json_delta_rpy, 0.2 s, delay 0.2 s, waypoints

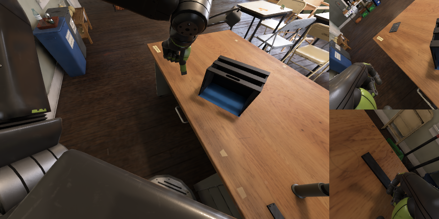R 360 -683 56, -3 16 -99, -59 -80 -11, 29, tips 16 16 107, 16 77 108, 6 44 74, -10 40 66, -21 39 59. L 468 104 325, 3 -4 -100, -86 -51 0, 29, tips 16 -17 107, 16 -77 107, 6 -44 74, -10 -41 66, -21 -39 60. Base. Camera 91 23 590, 56 21 -80, 35 -94 0

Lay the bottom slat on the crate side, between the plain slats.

{"right": {"position": {"x": -43.2, "y": -41.7, "z": -9.3}, "rotation": {"roll": -8.7, "pitch": -1.4, "yaw": -12.9}, "thumb": {"thumb_x": -0.5, "thumb_y": -0.2, "thumb_z": -0.1}, "index": {"index_x": -0.1, "index_y": -0.1, "index_z": 0.0}, "middle": {"middle_x": 0.0, "middle_y": 0.0, "middle_z": 0.1}, "ring": {"ring_x": 0.0, "ring_y": 0.0, "ring_z": -0.1}, "little": {"little_x": 0.1, "little_y": 0.0, "little_z": 0.0}}, "left": {"position": {"x": 0.1, "y": 0.0, "z": 0.6}, "rotation": {"roll": 0.7, "pitch": 0.2, "yaw": 0.0}, "thumb": {"thumb_x": -0.1, "thumb_y": 0.1, "thumb_z": -0.1}, "index": {"index_x": 0.6, "index_y": 0.0, "index_z": 0.0}, "middle": {"middle_x": 0.0, "middle_y": 0.0, "middle_z": 0.1}, "ring": {"ring_x": 0.0, "ring_y": 0.0, "ring_z": 0.1}, "little": {"little_x": 0.0, "little_y": 0.0, "little_z": -0.8}}, "base": {"forward": 0.3, "left": 0.3, "turn_left": 0.0}}
